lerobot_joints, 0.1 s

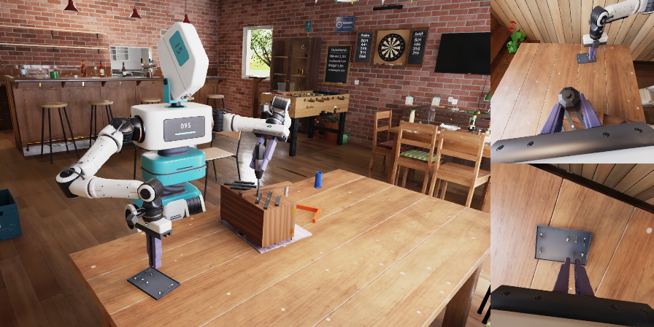R joints 51 52 -54 95 -112 95 113, 473 -319 804, 0 0 -100, -98 -21 0, 12. L joints 87 35 -60 88 -81 86 159, 535 68 1086, 15 -55 -82, -97 -26 -1, 34. Torso joints 337. Base. Camera 1385 -744 1457, -72 63 -30, 65 76 4
{"right_j1.pos": 50.8, "right_j2.pos": 52.2, "right_j3.pos": -53.8, "right_j4.pos": 95.3, "right_j5.pos": -112.4, "right_j6.pos": 95.2, "right_j7.pos": 112.7, "right_grip.pos": 9, "left_j1.pos": 86.8, "left_j2.pos": 35.0, "left_j3.pos": -59.8, "left_j4.pos": 87.9, "left_j5.pos": -80.9, "left_j6.pos": 85.5, "left_j7.pos": 159.0, "left_grip.pos": 27, "t1.pos": 337.4, "forward.pos": 0.0, "left.pos": 0.0, "turn_left.pos": 0.0}

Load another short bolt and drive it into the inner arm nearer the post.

{"right_j1.pos": 49.8, "right_j2.pos": 52.2, "right_j3.pos": -54.1, "right_j4.pos": 94.9, "right_j5.pos": -113.0, "right_j6.pos": 93.8, "right_j7.pos": 112.1, "right_grip.pos": 9, "left_j1.pos": 86.5, "left_j2.pos": 35.2, "left_j3.pos": -59.8, "left_j4.pos": 88.6, "left_j5.pos": -81.0, "left_j6.pos": 85.2, "left_j7.pos": 159.2, "left_grip.pos": 19, "t1.pos": 337.5, "forward.pos": -0.1, "left.pos": 0.0, "turn_left.pos": 0.0}
